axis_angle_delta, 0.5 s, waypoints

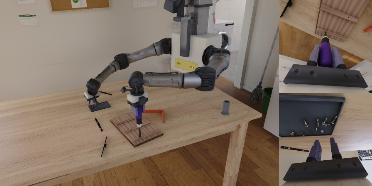R 672 -371 46, 2 -49 -87, 100 4 0, 28. L 639 181 192, 0 0 -100, -100 -2 0, 35. Base. Camera 1201 984 763, -52 -73 -43, -80 60 -4

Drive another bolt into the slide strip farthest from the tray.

right position: 0.0 0.0 0.0
left position: 0.0 0.1 -0.4; rotation: -0.76 -0.18 0.63 0.1; gripper: 0.1
base: 0.0 0.0 0.0
